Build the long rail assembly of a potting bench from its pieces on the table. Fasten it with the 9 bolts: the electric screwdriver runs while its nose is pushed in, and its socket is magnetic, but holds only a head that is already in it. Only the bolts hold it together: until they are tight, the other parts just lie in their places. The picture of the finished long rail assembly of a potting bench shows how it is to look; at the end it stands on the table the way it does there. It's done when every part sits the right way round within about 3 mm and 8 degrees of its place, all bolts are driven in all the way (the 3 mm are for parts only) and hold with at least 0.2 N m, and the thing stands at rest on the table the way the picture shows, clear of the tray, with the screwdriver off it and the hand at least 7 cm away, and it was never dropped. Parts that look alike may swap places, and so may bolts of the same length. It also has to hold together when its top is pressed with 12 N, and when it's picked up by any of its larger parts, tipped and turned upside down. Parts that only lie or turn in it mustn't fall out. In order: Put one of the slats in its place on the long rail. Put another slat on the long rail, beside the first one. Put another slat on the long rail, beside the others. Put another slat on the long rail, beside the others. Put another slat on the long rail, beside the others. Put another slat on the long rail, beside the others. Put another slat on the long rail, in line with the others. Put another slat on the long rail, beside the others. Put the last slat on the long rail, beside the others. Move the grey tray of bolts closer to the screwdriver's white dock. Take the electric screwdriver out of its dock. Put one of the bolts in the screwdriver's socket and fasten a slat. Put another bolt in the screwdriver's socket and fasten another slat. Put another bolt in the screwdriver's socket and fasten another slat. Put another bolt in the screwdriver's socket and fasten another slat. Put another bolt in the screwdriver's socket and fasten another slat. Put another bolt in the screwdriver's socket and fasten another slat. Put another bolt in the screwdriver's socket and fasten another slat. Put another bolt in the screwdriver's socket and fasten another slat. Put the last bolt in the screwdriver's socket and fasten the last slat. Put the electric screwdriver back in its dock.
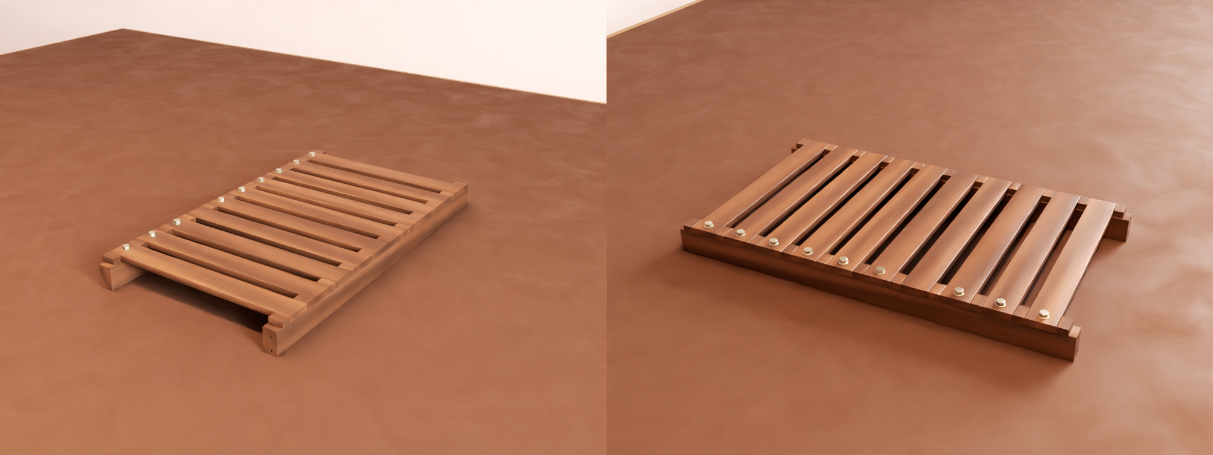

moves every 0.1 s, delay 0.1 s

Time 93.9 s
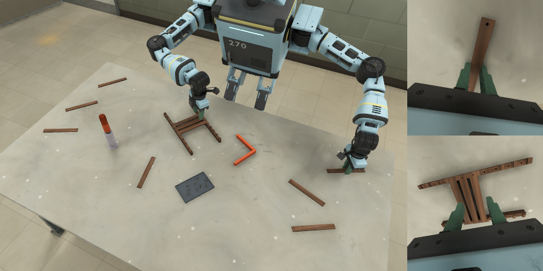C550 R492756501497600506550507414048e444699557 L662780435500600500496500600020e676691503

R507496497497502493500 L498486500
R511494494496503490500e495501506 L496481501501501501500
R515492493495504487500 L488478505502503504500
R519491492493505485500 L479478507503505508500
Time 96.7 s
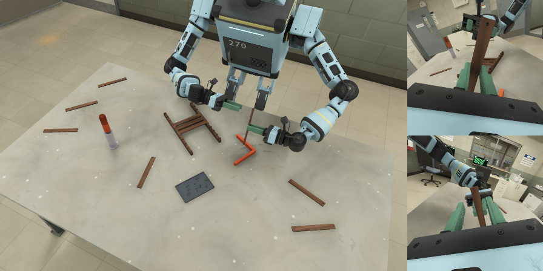C550 R540724480591500458464450421043e461740573 L547739467410501543537550578020e651713492

hold
hold
hold
hold
hold
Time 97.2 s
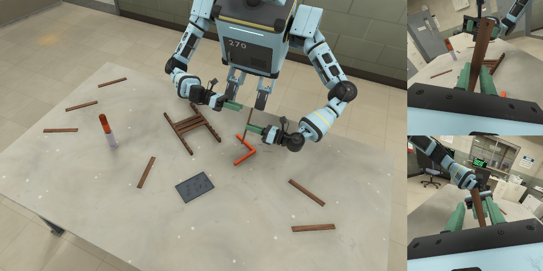C550 R540724480591500458464450421043e461740573 L547739467409501542537550578020e651714492

R500500500500500500490
R501501499
R503502497
R506505494
R509507491
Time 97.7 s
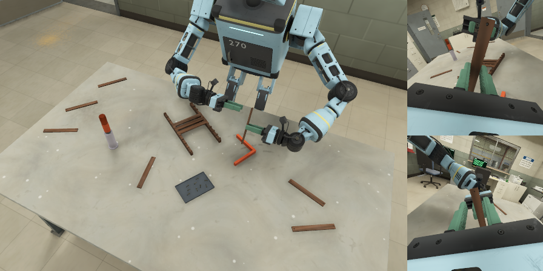C550 R541725479591500458464450421033e462740572 L547739467409501542537550578020e651714492

R513508489
R515507489
R514505491
R512503493
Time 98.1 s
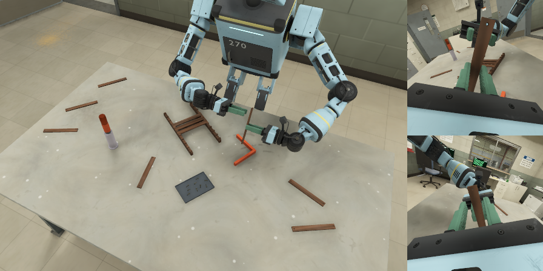C550 R547728475591500458464450421033e468741568 L547739467409501542537550578020e651714492

R509501495
R506500496
R504500498
hold
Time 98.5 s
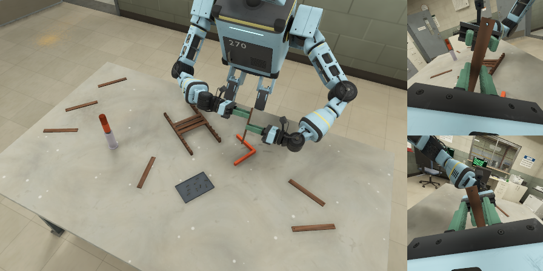C550 R550728473591500458464450421033e470740566 L547739467409501542537550578020e651714492

R500500500
R500500500500500500466
hold
hold
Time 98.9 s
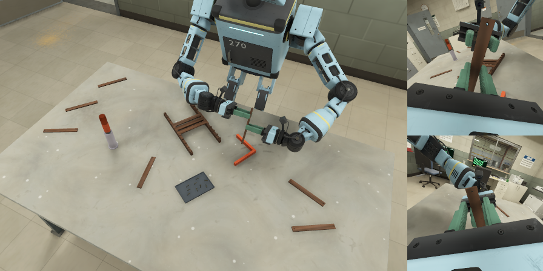C550 R551728472591500458464450422021e471740566 L547739467409501542537550578020e651714492

hold
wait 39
L499500500500500500516
hold
hold
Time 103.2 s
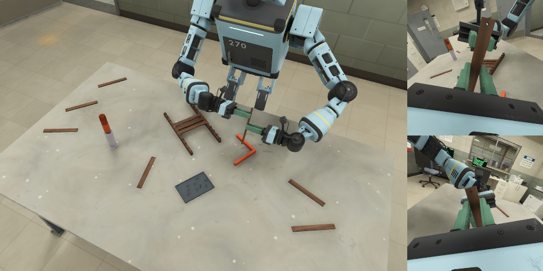C550 R551728473591500458464450422020e471740566 L547739467409501542537550578028e651714492

hold
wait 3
R499499500 L501500500
L502500499500500500510
R497500502 L505500498
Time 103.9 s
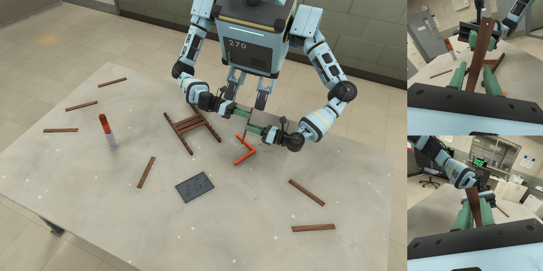C550 R551728473591500458464450421020e470740566 L547739467409501542537550578036e651713492

R494500504 L510500496
R489502505501499502500e486496504 L514500494
R485505507502499506500 L516499492
R481510509503498512500 L515499493
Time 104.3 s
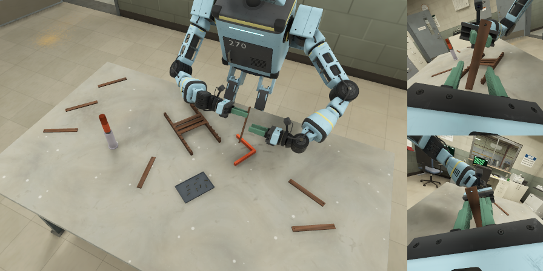C550 R546729475591505458466450421020e465739567 L553739465409501542537550578046e653713493

R479514511505496518500 L512500494
R477518512507495523500 L509501496
R476522512508495527500 L506500497
R475523513508494529500 L504499498
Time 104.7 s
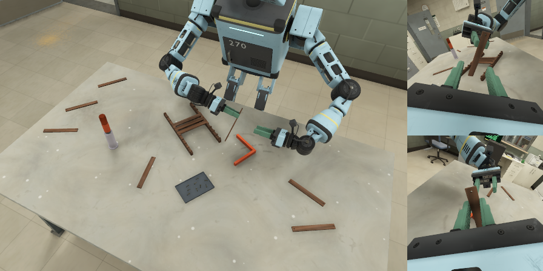C550 R536737480586537466488449415020e452727566 L557739463409501542537550578046e655712493

R474522513509493529500 L504499498
R472522513509493529500 L505500497
R472522513509493528500 L505501497
R473520513510492528500 L505501498
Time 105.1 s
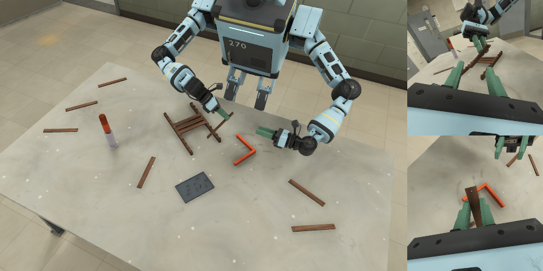C550 R524747485565574481517462409020e447713560 L559739462409501542537550578046e655712493

R474519513511492528500e503471481 L504501498
R473518514511491528500 L505500498
R472518514511491527500 L505500498
R471517513511491526500 L505500498
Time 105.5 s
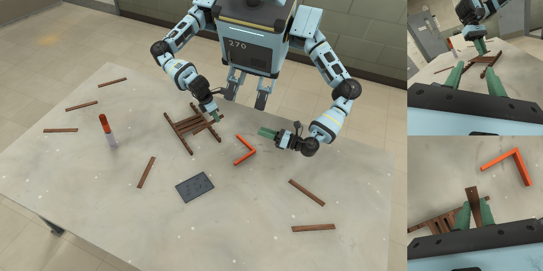C550 R512755491530595501539488409020e449703553 L561739461409501542537550578046e656712493

R471517513511491526500 L504500498
R476517512510492523500 L505499498
R482519509509494518500 L505500498
R487519506506496512500 L504500498
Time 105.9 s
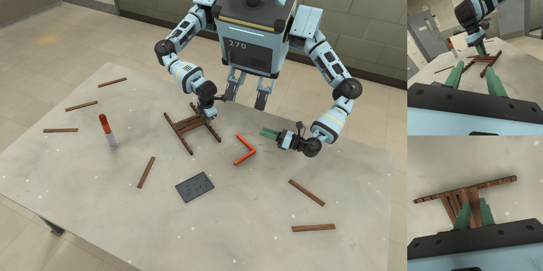C550 R501762496496598517548517414020e455699547 L563739460409501542537550578046e656711494

R492518504503498507500e508501496 L503500498
R496514501501499503500 L502500499
R499509500 L502500500
R501506501 L501501500
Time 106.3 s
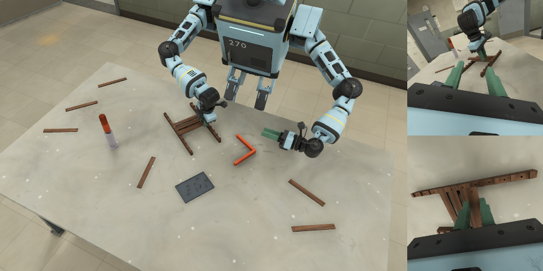C550 R499769497489597520549523416020e458700546 L564739459409501542537550578046e656711494

R501502500
hold
hold
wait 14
R500502500501500501500
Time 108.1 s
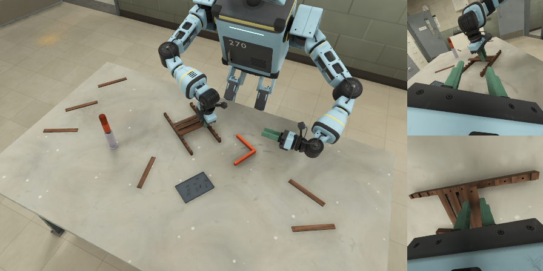C550 R499769497489597520549522416020e458701546 L564739459409501542537550578046e656711494

R500505500502500502500
R500507500503500502500
R500509500503500502500
R500508500
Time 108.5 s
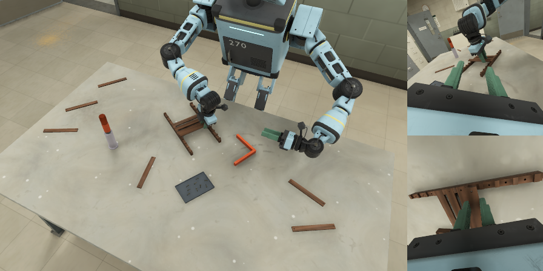C550 R499771497487596523548526416020e460701545 L564739459409501542537550578046e656711494

R500506499
R500504499
R501503499
hold
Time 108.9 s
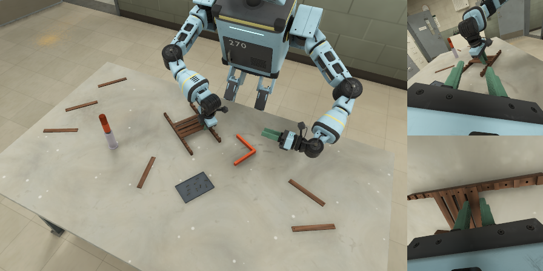C550 R499774497486596524548527417020e462703544 L564739459409501542537550578046e656711494

R500501499499500499500
R500502499498500498500
R500502499497500498500
hold
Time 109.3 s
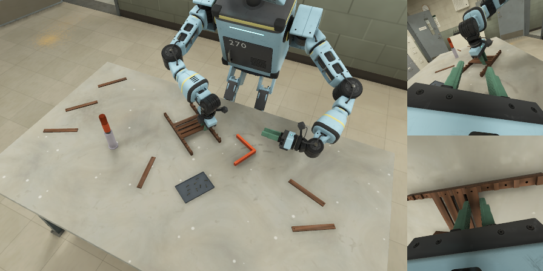C550 R499775496488597521549524416020e461703545 L564739459409501542537550578046e656711494

R501501500499500499500
R501501500499500499500
hold
hold
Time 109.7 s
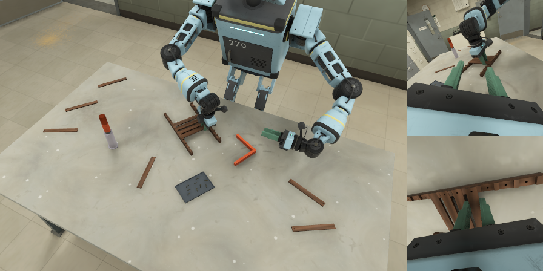C550 R499775496489597519549523416020e460704545 L564739459409501542537550578046e656711494

hold
hold
R501501500500500499515
R501501500500500499507
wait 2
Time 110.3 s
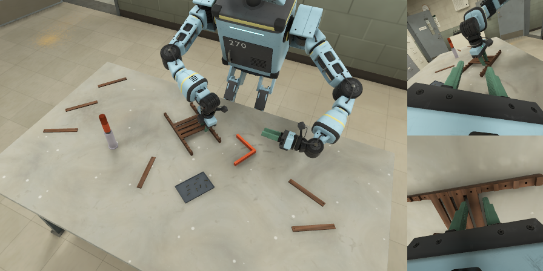C550 R500775496489598519549522416027e460704545 L564739459409501542537550578046e656711494

R499500500
hold
hold
R500499500
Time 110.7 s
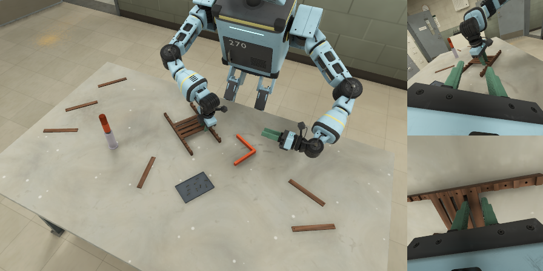C550 R499775496490598519549522416027e460704546 L564739459409501542537550578046e656711494

R500498500500500500519
R500494499
R500488498499500499500
R497479497496500498500
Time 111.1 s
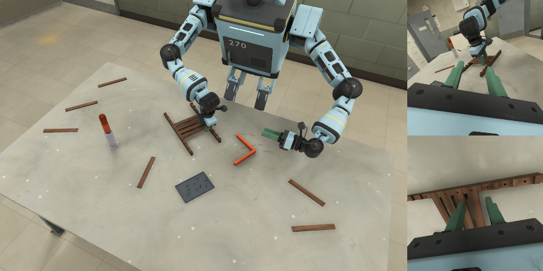C550 R499772496490598519549521416046e459703546 L564739459409501542537550578046e656711494

R494473497494500497500
R493470497493500496500 L500500500
R494472498494500496500e482485509
R495478499495500497500
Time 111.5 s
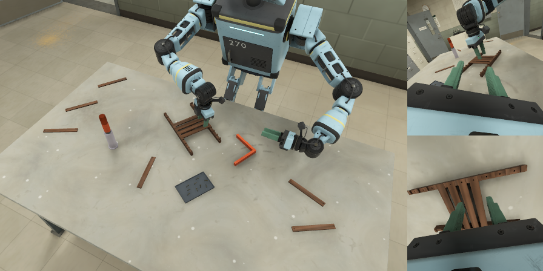C550 R497761495495599510550512414046e453699548 L564739459409501542537550578046e656711494

R496486500496500498500
R498493500
hold
hold
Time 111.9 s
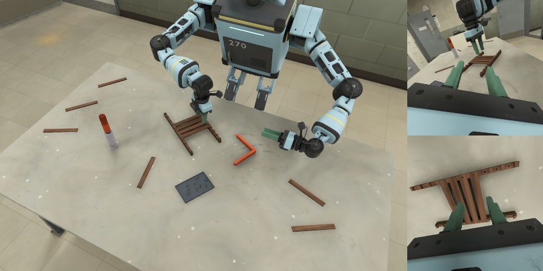C550 R496756495497600506550506414046e448695551 L564739459409501542537550578046e656711494

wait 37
B501501500
B508504500
B520511500
B534518500
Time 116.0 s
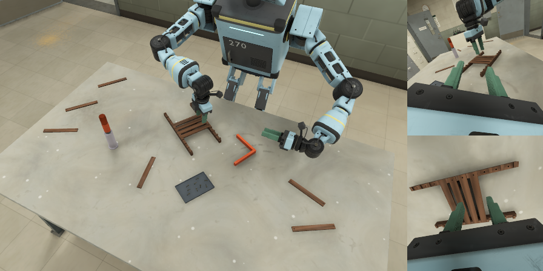C550 R496756493497600505550506414046e449695547 L564738458409501542537551578046e657711490

R500502495 B544524500
B550527500
B550527500
B547525500
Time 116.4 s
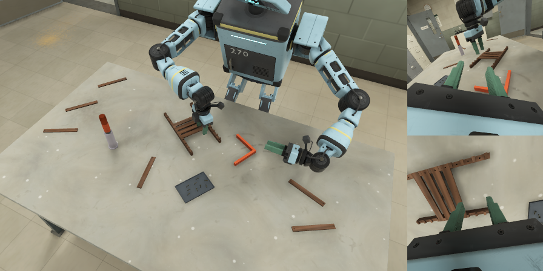C550 R497756470497600506550507414046e450695523 L566739435409501542537550578046e658711466

B540522500
B530516500
B517509500
hold
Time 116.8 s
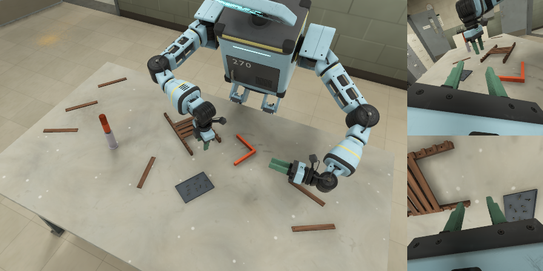C550 R498756451497600506550507414046e451695508 L567740416409500542537550578046e659711451

hold
hold
hold
hold
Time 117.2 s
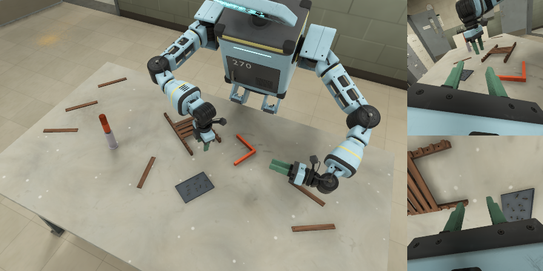C550 R498756452497600506550506414046e451695508 L566739417409501542537550578046e659711451

hold
hold
hold
hold
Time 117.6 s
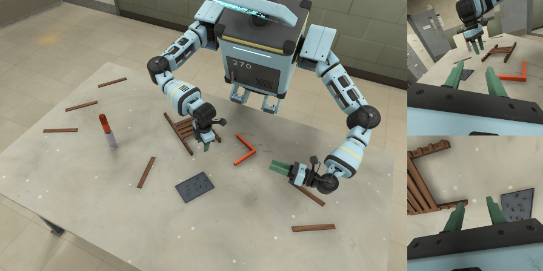C550 R498756452497600506550506414046e451695508 L567739416409501542537550578046e659711451

hold
hold
hold
L501501500500500499500
L504503499499500496500
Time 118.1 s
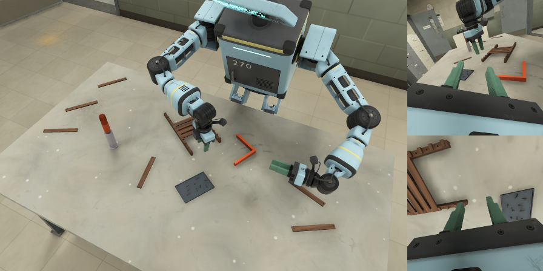C550 R498756452497600506550506414046e451695508 L567739416409501542537550578046e659711451

L507505499497500491500
L512508499495499485500
L517512499493499480500
L522516498492499475500
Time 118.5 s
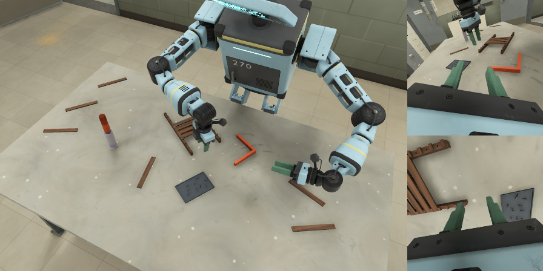C550 R498756452497600506550506414046e451695508 L572743416412523541547546575046e664705451

L525517497491499473500
L526517496490499472500
L526517496490498471500
L526516496490497472500
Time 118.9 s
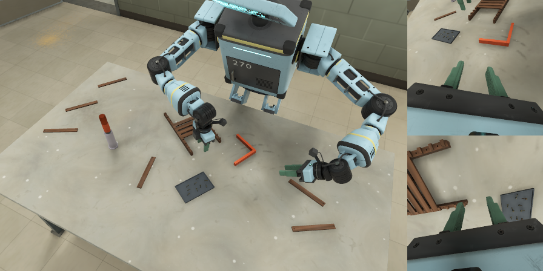C550 R498756452497600506550507414046e451695508 L583750414429562533562533571046e670695453

L527516495490497472500
L528516494489497472500e503484499
L528515494489497472500
L529513495489497472500
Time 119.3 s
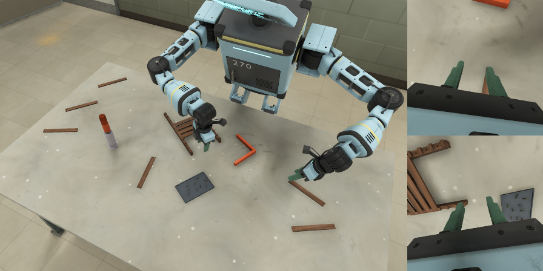C550 R498756452497600506550507414046e451695508 L595757412460590518569517570046e672689453

L528511496489497473500
L525510496490497477500
L520508496491497481500
L514505497494498486500
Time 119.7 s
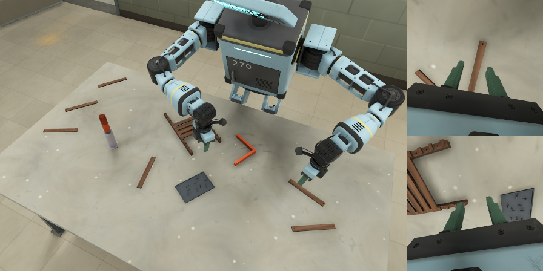C550 R498756452497600506550507414046e451695508 L606761411493600503569503572046e671687452

L508503498497499492500
hold
L501501500500500499500
hold
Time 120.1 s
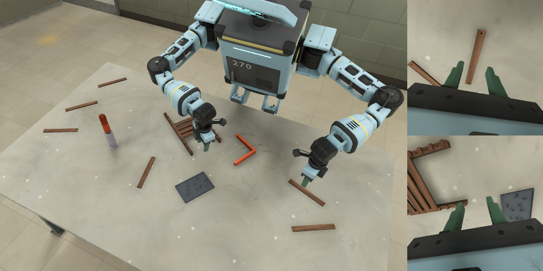C550 R498756452497600506550507414046e451695508 L608762410500600500568500573046e670687451

hold
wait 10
L500501500500500500490
L501503500
L502507499
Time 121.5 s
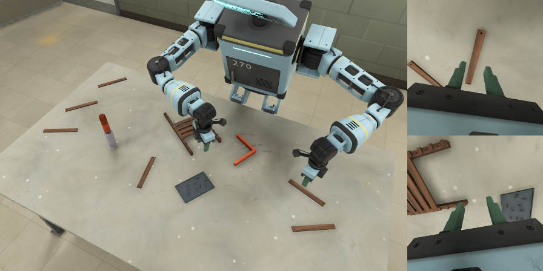C550 R498756452497600506550506414046e451695508 L608762410500600500568500573036e670688451

L504512496
L505517495500501500500
L505519495
L505520496
